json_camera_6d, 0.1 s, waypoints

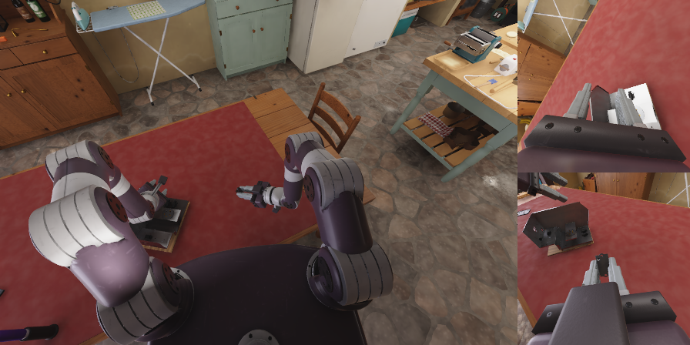R -70 82 925, -84 -5 54, 34 -82 46, 20. L -403 61 891, -19 -26 95, 66 68 32, 45. Base. Camera 1777, 0 -54 -84
{"right": {"position": [-0.070, 0.082, 0.925], "rotation": [-0.416, -0.574, -0.705, 0.341, -0.817, 0.465], "gripper": 0.020}, "left": {"position": [-0.403, 0.061, 0.891], "rotation": [0.727, -0.685, -0.043, 0.661, 0.681, 0.316], "gripper": 0.045}, "base": [0.000, 0.000, 0.000]}

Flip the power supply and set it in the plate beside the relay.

{"right": {"position": [-0.067, 0.080, 0.891], "rotation": [-0.202, -0.555, -0.807, 0.145, -0.832, 0.536], "gripper": 0.000}, "left": {"position": [-0.346, 0.046, 0.897], "rotation": [0.896, -0.374, -0.238, 0.437, 0.839, 0.325], "gripper": 0.046}, "base": [0.000, -0.001, -0.001]}
